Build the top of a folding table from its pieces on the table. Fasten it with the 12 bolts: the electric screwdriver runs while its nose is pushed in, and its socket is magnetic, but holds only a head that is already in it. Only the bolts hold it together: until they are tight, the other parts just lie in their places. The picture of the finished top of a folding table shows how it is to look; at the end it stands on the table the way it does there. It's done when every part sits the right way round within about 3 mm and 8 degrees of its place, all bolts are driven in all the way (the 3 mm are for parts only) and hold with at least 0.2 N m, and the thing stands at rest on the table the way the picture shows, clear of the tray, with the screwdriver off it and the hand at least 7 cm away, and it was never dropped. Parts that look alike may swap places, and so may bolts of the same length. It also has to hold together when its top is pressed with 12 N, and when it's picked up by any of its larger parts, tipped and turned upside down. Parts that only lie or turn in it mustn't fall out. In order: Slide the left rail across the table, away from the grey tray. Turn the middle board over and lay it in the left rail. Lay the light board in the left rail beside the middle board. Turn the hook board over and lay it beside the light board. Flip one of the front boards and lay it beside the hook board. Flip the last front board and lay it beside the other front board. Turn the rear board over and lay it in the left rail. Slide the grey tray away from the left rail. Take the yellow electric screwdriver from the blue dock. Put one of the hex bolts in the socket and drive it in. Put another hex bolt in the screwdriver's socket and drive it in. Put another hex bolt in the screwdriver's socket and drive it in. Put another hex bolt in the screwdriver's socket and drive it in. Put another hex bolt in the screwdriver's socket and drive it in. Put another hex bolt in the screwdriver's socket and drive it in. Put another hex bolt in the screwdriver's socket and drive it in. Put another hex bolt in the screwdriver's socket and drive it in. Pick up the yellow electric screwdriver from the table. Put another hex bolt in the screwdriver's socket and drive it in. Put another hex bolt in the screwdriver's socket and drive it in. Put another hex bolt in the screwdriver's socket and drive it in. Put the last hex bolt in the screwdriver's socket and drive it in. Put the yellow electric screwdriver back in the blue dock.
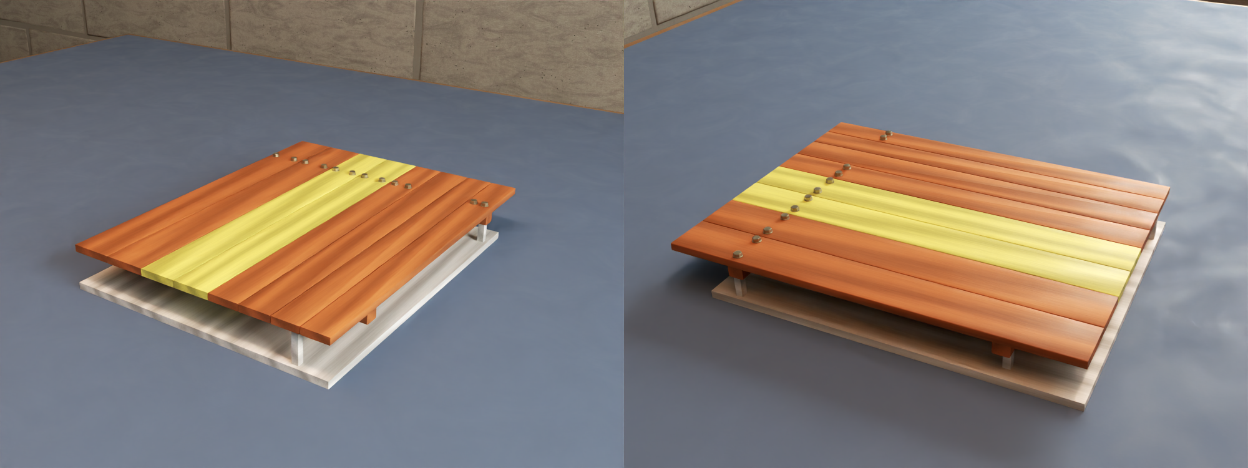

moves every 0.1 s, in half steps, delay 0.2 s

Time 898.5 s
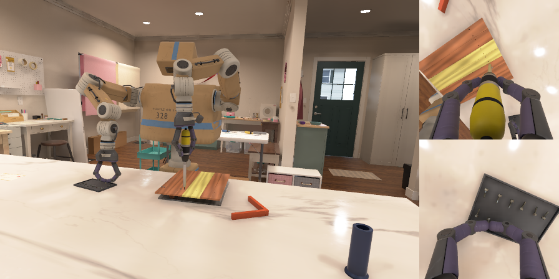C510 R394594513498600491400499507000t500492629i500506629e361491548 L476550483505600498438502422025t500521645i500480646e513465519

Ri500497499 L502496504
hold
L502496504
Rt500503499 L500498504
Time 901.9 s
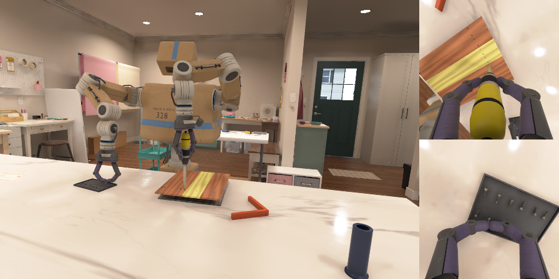C510 R393594513498600491400499507000t500492630i500506630e361491548 L476553483505600498438501422025t500521645i500480646e515470516

hold
hold
hold
L500506504
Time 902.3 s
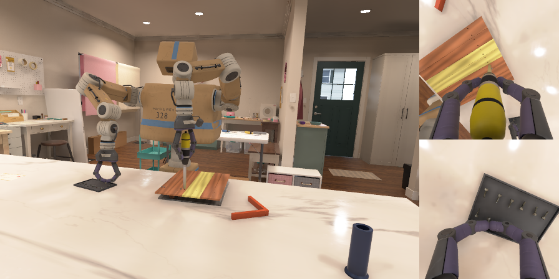C510 R393594513498600491400499507000t500492630i500506630e361491548 L477553483505600498438501422025t500521645i500480646e515470516

hold
hold
Ri500495497 L502506504
hold
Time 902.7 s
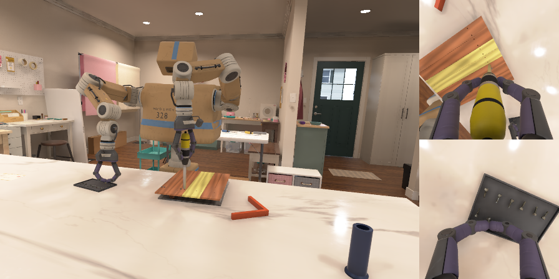C510 R393594513498600491400499507000t500492630i500506630e361491548 L476553483505600498438501422025t500521645i500480646e515470516

hold
hold
hold
L502506504
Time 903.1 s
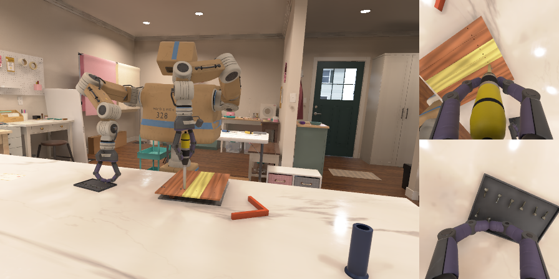C510 R393594513498600491400499507000t500492630i500506630e361491548 L476553483505600498438501422025t500521645i500480646e515470516

hold
hold
hold
L502506504
